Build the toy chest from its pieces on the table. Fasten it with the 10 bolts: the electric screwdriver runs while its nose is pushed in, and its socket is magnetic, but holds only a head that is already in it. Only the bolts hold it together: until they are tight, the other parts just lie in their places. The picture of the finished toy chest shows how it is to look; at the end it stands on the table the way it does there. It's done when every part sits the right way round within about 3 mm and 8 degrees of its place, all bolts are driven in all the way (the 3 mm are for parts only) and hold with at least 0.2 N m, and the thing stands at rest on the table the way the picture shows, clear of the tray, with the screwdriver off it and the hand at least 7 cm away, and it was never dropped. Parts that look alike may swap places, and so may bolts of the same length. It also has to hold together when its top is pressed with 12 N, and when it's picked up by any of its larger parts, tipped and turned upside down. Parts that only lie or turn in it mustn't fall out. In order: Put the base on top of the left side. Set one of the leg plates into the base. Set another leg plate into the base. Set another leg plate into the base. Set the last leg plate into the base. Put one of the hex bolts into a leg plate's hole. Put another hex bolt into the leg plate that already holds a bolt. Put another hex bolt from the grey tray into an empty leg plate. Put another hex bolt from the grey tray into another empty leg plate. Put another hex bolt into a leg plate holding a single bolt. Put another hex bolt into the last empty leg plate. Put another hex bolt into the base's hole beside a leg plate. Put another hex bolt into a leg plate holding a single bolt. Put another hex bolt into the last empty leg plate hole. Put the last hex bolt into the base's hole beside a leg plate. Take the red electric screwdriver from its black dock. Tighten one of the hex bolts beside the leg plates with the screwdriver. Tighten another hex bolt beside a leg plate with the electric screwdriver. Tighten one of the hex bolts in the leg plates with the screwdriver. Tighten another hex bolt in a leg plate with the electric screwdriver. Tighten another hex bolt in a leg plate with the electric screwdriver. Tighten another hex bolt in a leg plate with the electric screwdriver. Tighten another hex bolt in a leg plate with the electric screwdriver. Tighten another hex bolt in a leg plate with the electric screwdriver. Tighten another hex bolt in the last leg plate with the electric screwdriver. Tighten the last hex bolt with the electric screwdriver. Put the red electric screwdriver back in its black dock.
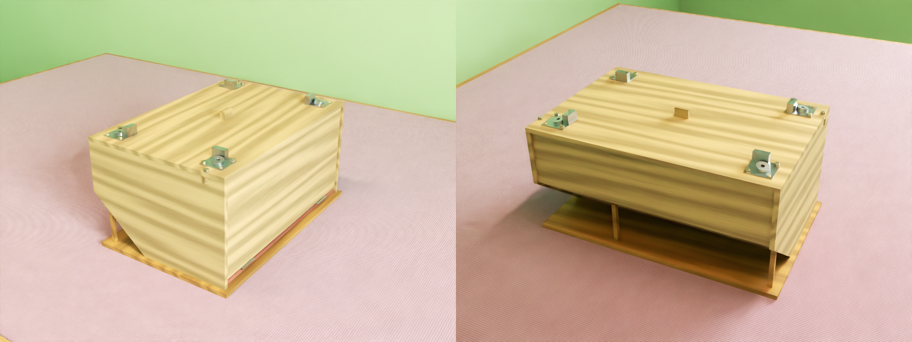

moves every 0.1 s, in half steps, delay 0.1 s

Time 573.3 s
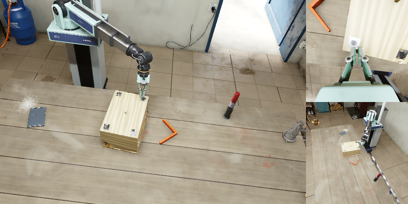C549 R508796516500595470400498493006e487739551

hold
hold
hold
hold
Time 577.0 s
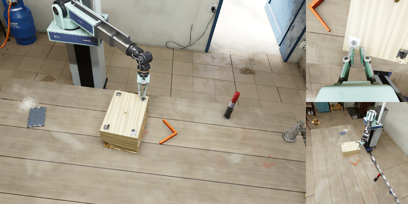C549 R508796516500595470400498493016e487739551

R472446495499504496500
R441438493501508494503
R406446489507512495500
R382460483509516496494
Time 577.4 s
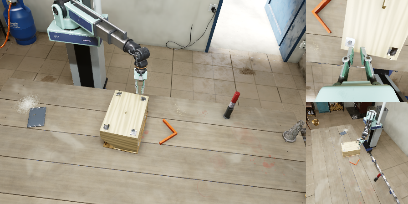C549 R502787515502595470400500495019e482733551

R371476481513518498500
R366488481516518498493
R366496481519518499500
R364502482520520500500
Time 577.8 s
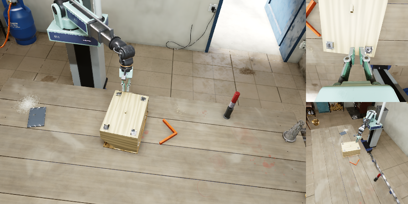C549 R480783512501597478400502506012e464727547

R366506481520520500500
R366508481520522500500
R366512481522522499500
R367514482522522499500
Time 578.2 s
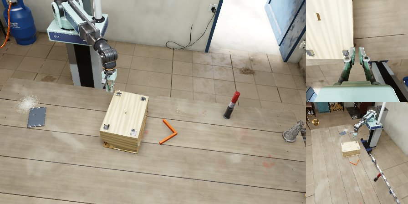C549 R455784509500600491402501520012e440727537

R365516483523522498500
R364518484522524497500
R365520483524524495500
R367522482524524495500
